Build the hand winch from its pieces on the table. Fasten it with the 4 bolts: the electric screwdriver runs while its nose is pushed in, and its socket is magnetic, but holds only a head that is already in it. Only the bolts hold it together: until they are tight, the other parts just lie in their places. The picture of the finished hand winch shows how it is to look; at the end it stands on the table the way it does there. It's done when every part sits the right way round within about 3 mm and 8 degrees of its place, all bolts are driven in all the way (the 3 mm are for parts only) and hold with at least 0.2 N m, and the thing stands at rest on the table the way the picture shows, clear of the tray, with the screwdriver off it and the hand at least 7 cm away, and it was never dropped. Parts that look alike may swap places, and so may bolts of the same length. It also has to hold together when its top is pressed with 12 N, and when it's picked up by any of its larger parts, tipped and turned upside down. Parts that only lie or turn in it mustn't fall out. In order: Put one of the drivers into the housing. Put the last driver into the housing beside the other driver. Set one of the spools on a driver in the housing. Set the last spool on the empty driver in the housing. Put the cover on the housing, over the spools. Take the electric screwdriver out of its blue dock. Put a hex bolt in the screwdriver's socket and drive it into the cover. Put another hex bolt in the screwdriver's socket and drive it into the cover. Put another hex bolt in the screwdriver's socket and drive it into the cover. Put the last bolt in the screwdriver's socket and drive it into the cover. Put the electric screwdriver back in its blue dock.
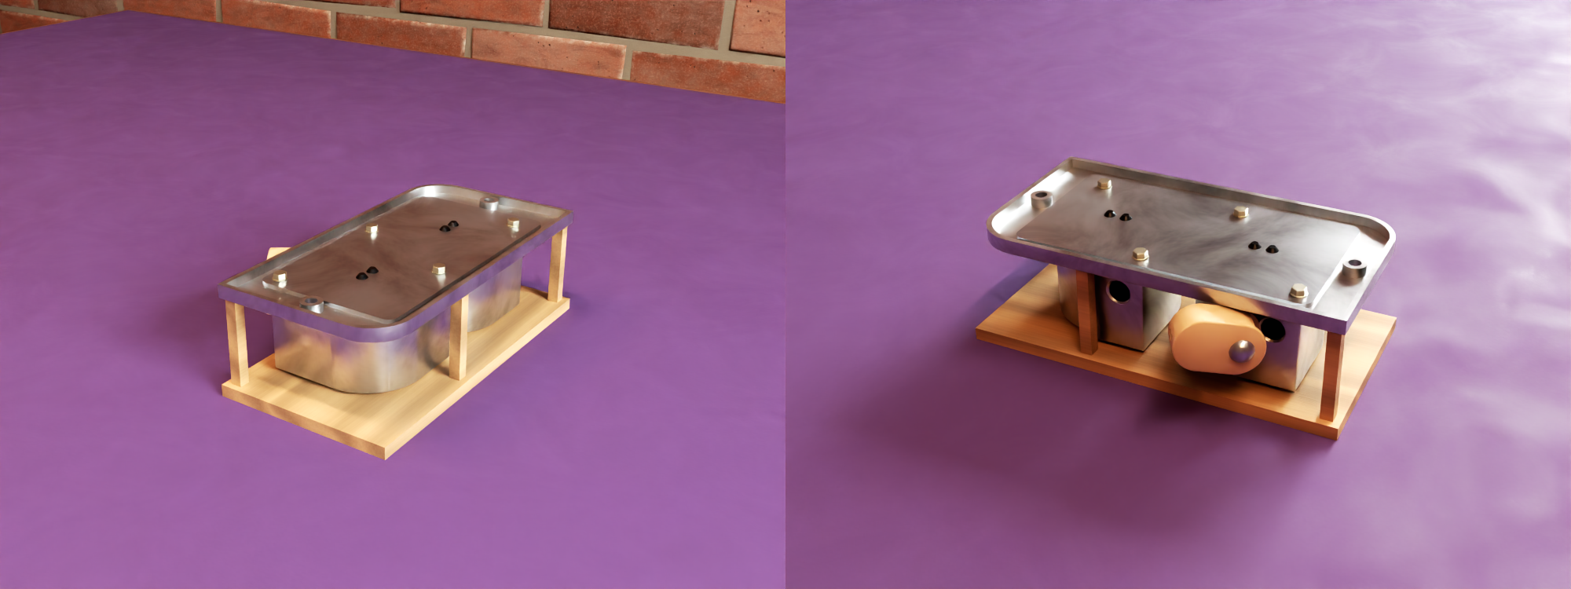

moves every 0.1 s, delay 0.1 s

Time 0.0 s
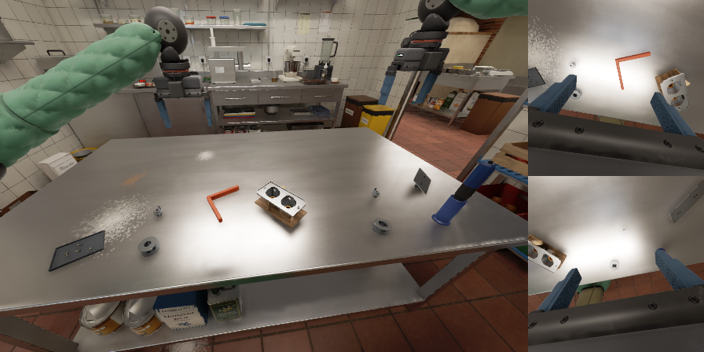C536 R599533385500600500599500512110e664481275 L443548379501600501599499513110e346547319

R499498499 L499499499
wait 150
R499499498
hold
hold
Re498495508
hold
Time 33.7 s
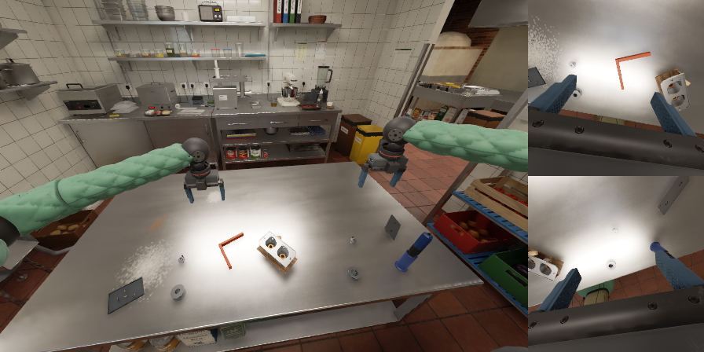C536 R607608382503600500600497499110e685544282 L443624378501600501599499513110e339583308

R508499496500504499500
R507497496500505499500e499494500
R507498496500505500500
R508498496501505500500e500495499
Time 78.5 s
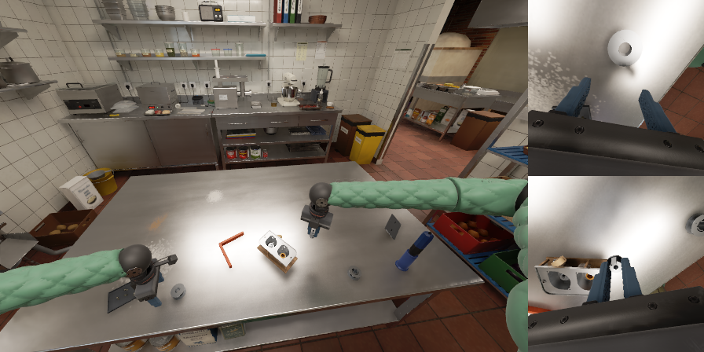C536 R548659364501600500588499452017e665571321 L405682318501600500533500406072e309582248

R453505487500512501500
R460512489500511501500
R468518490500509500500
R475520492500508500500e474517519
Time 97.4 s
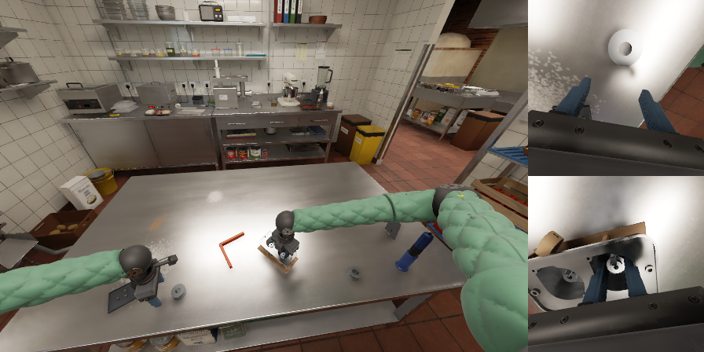C536 R521687357500600500573500431025e640592340 L405682318501600500533500406072e309582248

R501490499 L509500502500500500492
R501481499 L517502505
R503475499500499500500 L523504506500500500495
R510475497500495500500e508484498 L524505507
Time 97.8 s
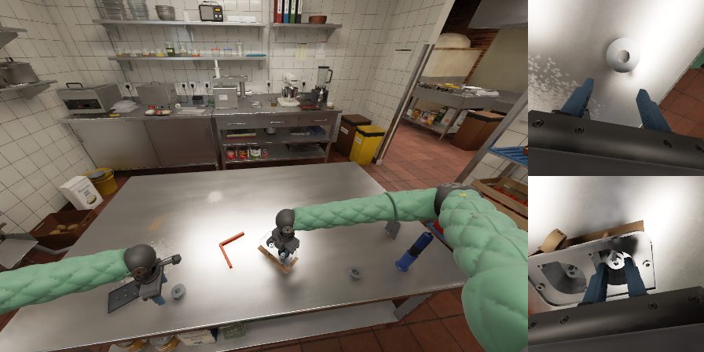C536 R521683357500600500573500431025e641591340 L409683319501600500533499406064e311584252

R520480494500490500500 L519506506
R532487490500483500500 L513506503
R543494486499477500524 L509507501
R548497484500473500500e536483470 L505506500500501501500
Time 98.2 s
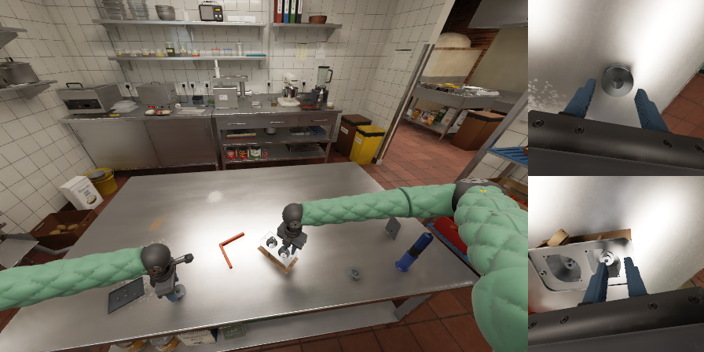C536 R527676356500600500580500439025e649584335 L416687321501600500533499406059e314590260

R548498485500473500532 L503505500500501501503
R548500485500473500500 L501503500500500500500
R548500486500473500507
R547499485500473500500e529485462 L500500499500500500496
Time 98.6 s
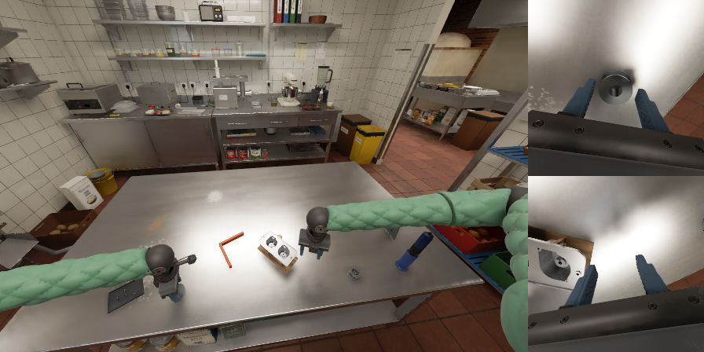C536 R549674349500600500598500480057e665577319 L418689322500600499533499405062e315591263

R548499485500473499506
R548499485500472499500
R548499485500473499500
R548499485500473500500
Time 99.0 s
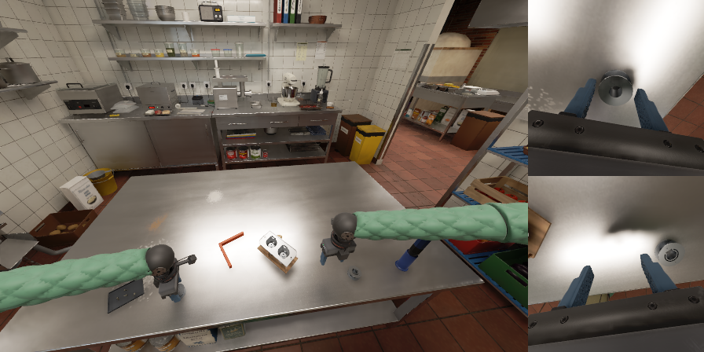C536 R570674343500600500598500522070e678571300 L418689322500600499533499405058e315591263

R547500485499473500500
R546503485500473499500
R543508486500473499505
R537514488500475500500
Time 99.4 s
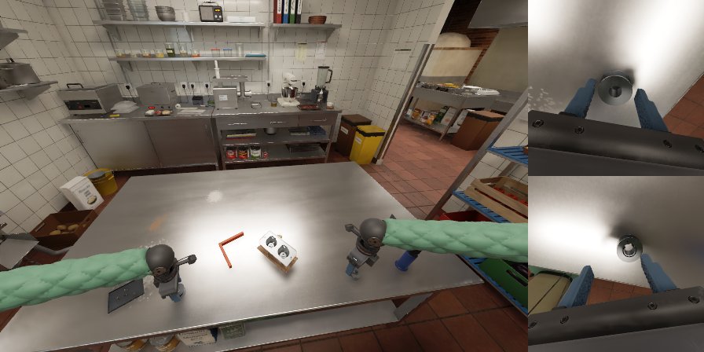C536 R588675337499600499584501554070e688566277 L418689322500600499533499405058e315591263

R530515490500480500500
R518510494500488499497
R509504497500494499500
R502500499
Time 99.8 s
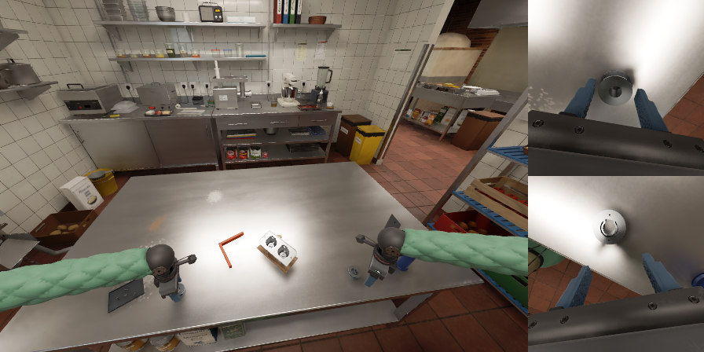C536 R603681333499600499562501579075e691565266 L417689323500600499533499405058e315592264

R500499499500499500500
hold
hold
hold
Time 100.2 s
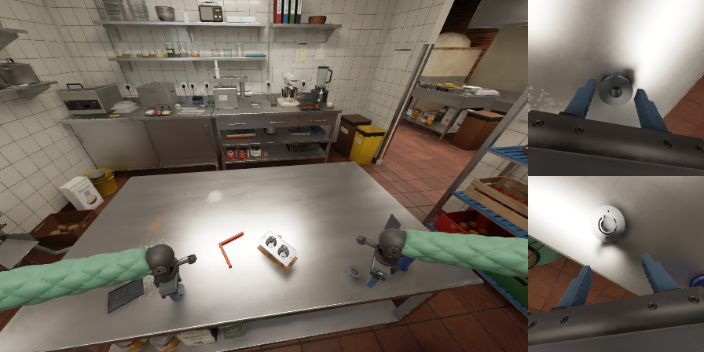C536 R604682332500600499558501581072e691565266 L417689323500600499533499405058e315592263

R499498499
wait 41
L499499499500500500460
L499499499500500500460
L499499499500500500460
L499499499500500500460
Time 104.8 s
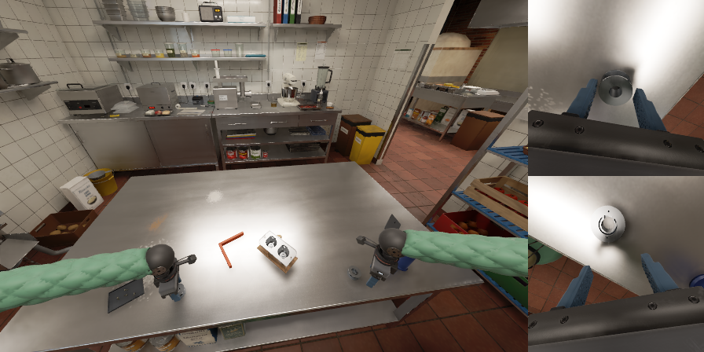C536 R604682332500600499558501581072e691565266 L417689323500600499533499405048e315591263

L499499499500500500490
L499499499500500500490
L499499499500500500490
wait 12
L500498499
L500495499
L501488500
L504479502501501500500
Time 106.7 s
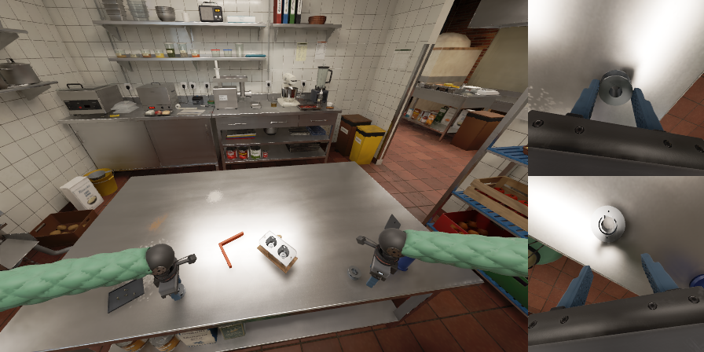C536 R604682332500600499558501581072e691565266 L417688323500600499533499405048e315591263

L513476506500503501500
L524477512500505502500
L534480518500507502500
L539481520500508503500e526506552
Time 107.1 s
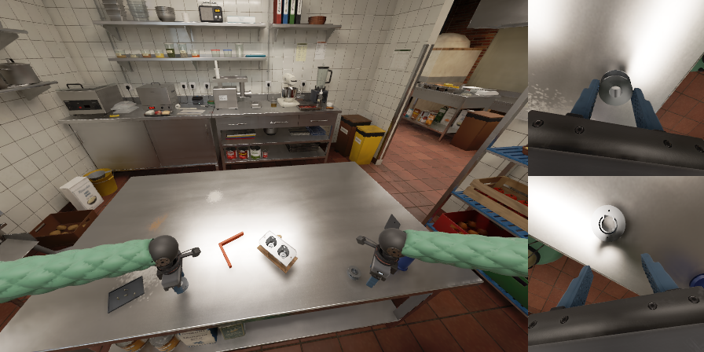C536 R604682333500600499558501581072e692565266 L422681325499600499530500405048e317591270

L541481521500509503500
L541482521500509503500
L543484521500509503500
L542487521500509503500
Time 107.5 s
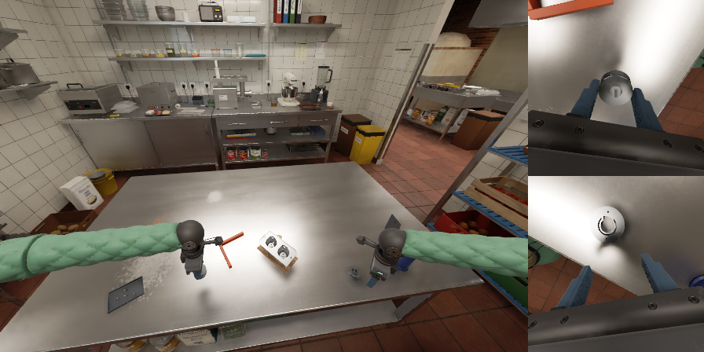C536 R604682332500600499558501581072e691565265 L441672335494600499516500401048e328593291

L541489520500508503500e540502548
L542491520499508503500
L542491521499509503500
L542492521500509502500
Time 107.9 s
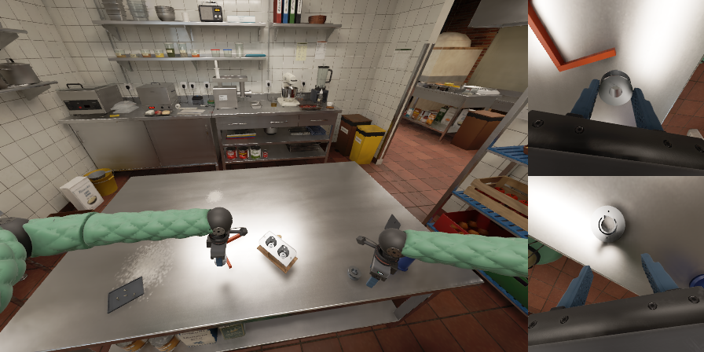C536 R604682332500600499558501581072e691565265 L459668344489599499503500400048e345595312

L542492521500508502500
L542494520499508503500e548498536
L543497521499509503500
L542500521499509503500
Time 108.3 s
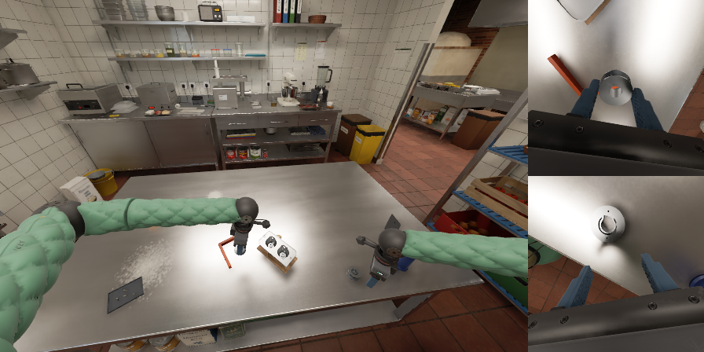C536 R603682332500600499558501581072e691565265 L478665354484599500490498401048e364595328

L541502521499508503500
L542502521499508503500
L537504518500508502500
L530505515500506502500e539500515
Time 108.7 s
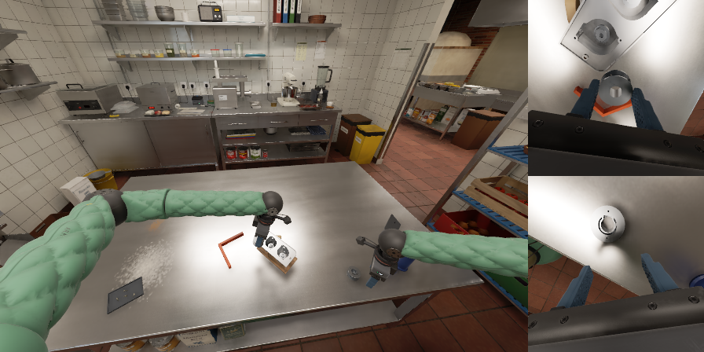C536 R603682332500600499558501581072e690565265 L496667363479598499478495403048e385595339

L521507510500504501500
L513509506500503500500
L505510502
L502508501
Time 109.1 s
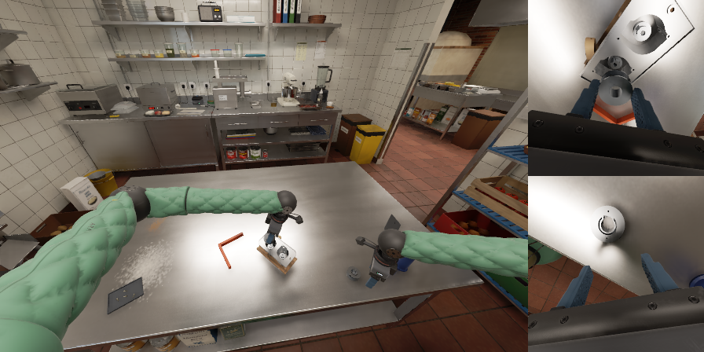C536 R603683332500600499558501581072e690565265 L506671369477597500471493405048e396597343

L500505500500500500500
L499502499
L499500499
L500500499
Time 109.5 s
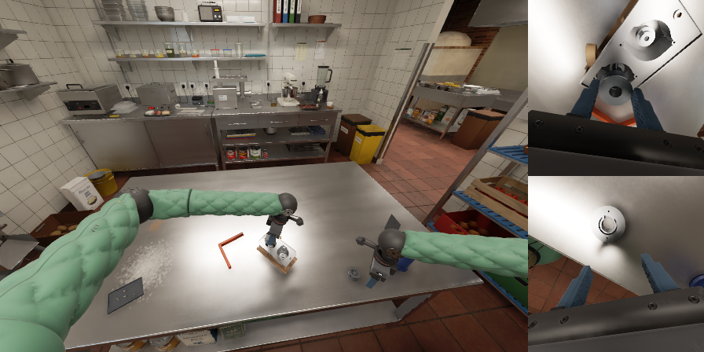C536 R603682332500600499558501581072e690565265 L507674369477597500471493405048e398598343

hold
hold
hold
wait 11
L499500498500500501500
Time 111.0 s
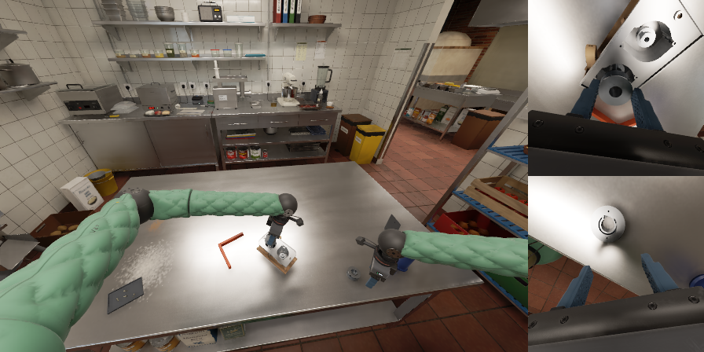C536 R603682332500600499558501581072e690565265 L507675369477597500471493405048e398598343

L499502497501500503500
L500502497501500504500
L500502497
L500503498
